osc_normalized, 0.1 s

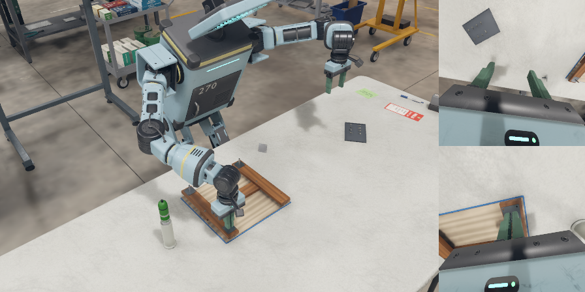R 610 -346 59, 0 0 -100, 0 -100 0, 5. L 470 341 283, 0 0 -100, 0 -100 0, 70. Base. Camera 1375 -924 1122, -65 47 -60, 61 79 -4

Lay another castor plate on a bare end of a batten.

[0.001, 0.001, 0.006, 0.000, 0.000, 0.000, 1.00, 0.000, 0.000, 0.000, 0.000, 0.000, 0.000, -0.28, 0.000, 0.000, 0.000]
